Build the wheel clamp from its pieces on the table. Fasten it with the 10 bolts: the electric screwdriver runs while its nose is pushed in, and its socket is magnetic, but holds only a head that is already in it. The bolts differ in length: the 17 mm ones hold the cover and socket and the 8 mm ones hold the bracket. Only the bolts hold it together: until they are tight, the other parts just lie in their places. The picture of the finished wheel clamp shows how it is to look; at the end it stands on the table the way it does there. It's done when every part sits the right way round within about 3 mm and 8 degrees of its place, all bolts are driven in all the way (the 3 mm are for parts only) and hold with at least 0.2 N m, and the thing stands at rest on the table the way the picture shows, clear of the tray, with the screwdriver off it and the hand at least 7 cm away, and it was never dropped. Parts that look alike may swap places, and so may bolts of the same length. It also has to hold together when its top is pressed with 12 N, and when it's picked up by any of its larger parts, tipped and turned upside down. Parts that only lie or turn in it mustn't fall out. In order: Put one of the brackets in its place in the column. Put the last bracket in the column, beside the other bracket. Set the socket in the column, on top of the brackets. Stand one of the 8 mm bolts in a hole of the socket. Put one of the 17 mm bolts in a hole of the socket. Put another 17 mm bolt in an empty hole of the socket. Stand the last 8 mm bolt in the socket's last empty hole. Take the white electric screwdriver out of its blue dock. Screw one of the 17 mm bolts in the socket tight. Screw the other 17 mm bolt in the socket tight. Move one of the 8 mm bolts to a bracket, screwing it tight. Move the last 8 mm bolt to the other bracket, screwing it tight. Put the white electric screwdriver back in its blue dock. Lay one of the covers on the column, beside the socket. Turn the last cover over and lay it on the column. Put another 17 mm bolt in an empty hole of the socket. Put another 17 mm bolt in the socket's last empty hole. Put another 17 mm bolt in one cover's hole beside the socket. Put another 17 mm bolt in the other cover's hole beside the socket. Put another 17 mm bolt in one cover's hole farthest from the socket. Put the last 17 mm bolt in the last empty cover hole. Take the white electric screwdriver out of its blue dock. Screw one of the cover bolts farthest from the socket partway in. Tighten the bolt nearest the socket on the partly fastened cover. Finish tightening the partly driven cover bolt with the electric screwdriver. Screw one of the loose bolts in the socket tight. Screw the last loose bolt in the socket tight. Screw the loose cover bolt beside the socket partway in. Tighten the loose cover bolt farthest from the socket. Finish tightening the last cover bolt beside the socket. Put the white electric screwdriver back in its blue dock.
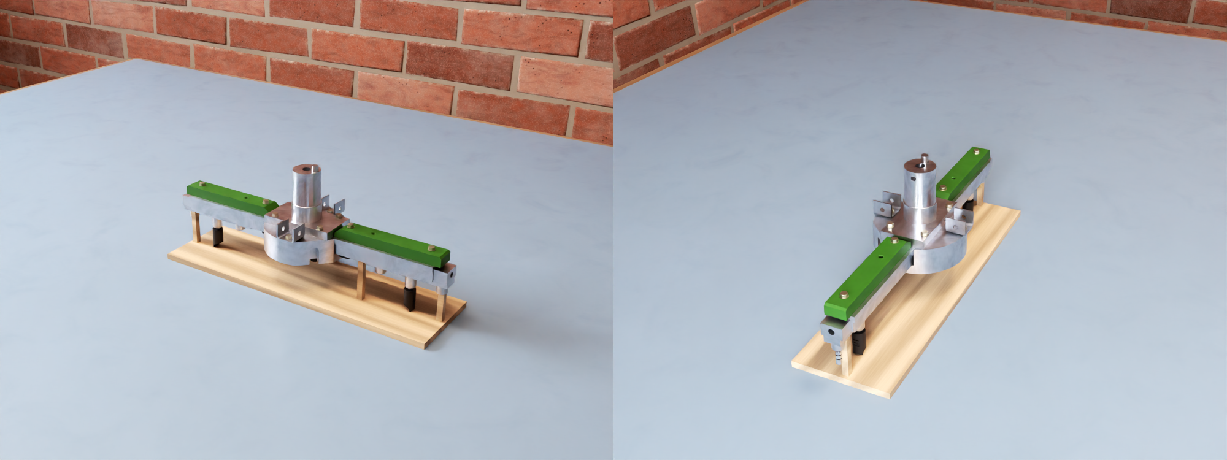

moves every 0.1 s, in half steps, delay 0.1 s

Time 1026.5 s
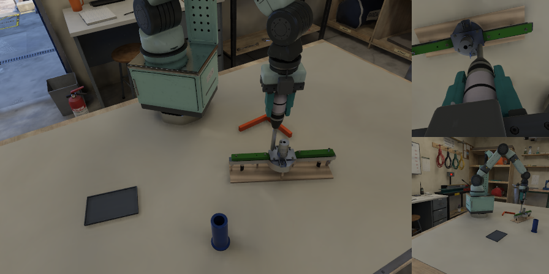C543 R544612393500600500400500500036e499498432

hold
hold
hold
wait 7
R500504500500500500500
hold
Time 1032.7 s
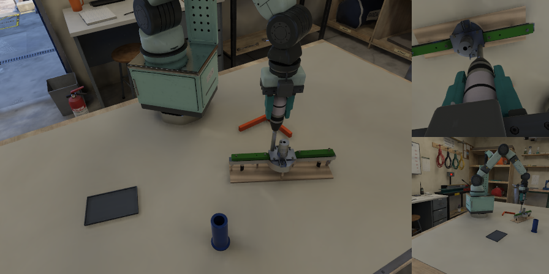C543 R544615393500600500400500500036e500499431

hold
R500508500
hold
hold
hold
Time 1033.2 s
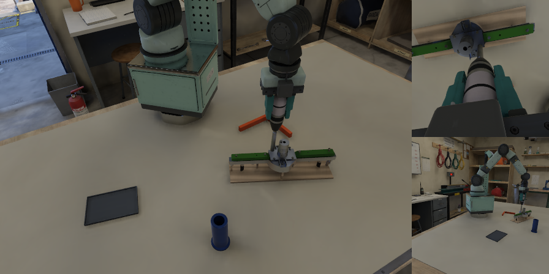C543 R544615393500600500400500500036e500499431

hold
hold
R500508500
hold
hold
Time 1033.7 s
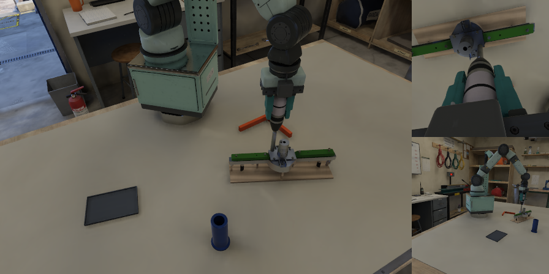C543 R544615393500600500400500500036e500499431

hold
hold
hold
hold
hold
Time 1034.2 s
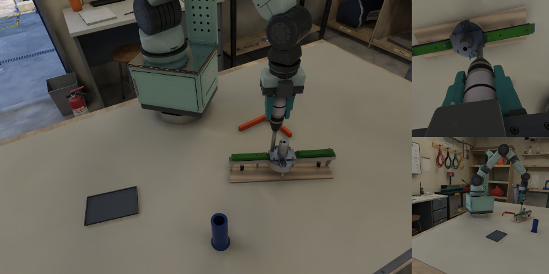C543 R544615393500600500400500500036e500499431

hold
hold
hold
hold
R500508500
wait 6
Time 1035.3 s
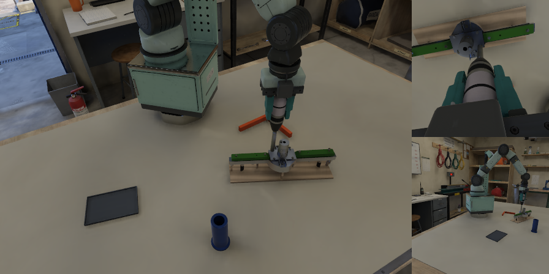C543 R544615393500600500400500500036e500499431

Re506502502
hold
hold
hold
hold
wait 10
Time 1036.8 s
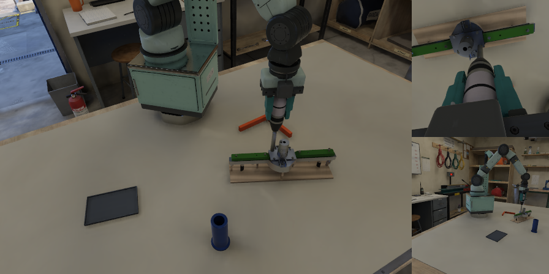C543 R544615393500600500400500500036e501499432

hold
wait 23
R500506500
R500502500
R500496500
R500492500
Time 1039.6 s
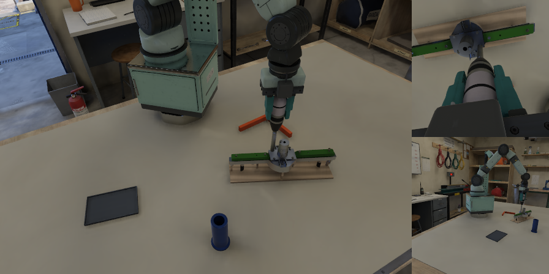C543 R544615393500600500400500500036e500499432

R499490502
R500484500
R502480501
R502472501
R499460502
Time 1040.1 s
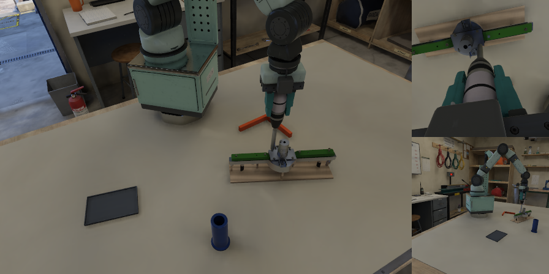C543 R544612393500600500400500500036e499498433

R500446500
R501436498
R507436497
R514450497
R527464496
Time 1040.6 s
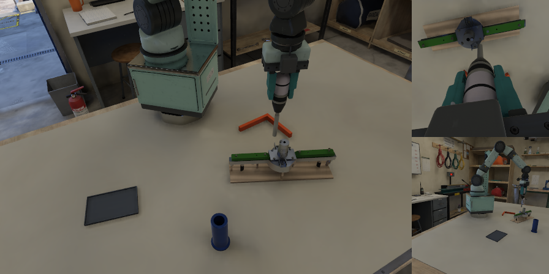C543 R545598393500600500400500500036e494493438

R537484496
R541508496
R541528496
R533540498
R523542498
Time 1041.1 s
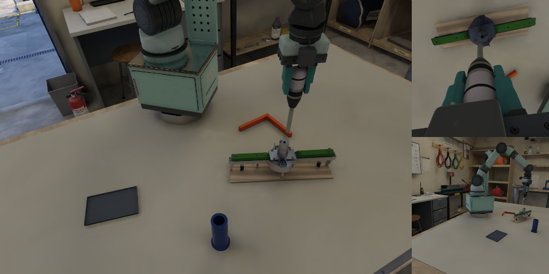C543 R554596392500600500400500500036e499496436

R512538496
R507530497
R501520498
R500510500
hold
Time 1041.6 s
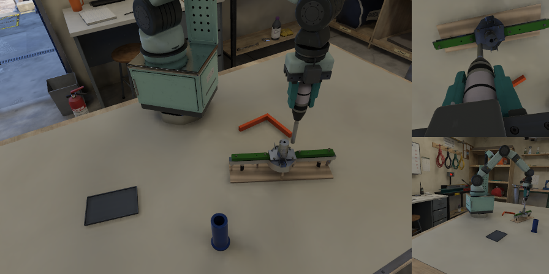C543 R557606392500600500400500500036e504501433

hold
hold
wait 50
R499502502
R498506503
R497508505
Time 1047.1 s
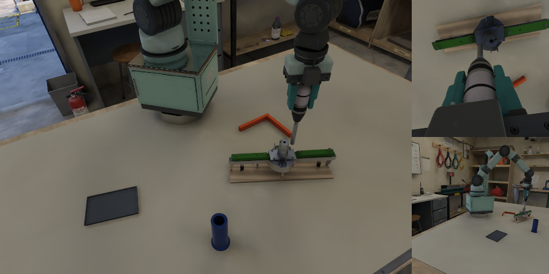C543 R557607392500600500400500500036e505501433

R498508506
R498508506
R499508504
R501508503
R500508500
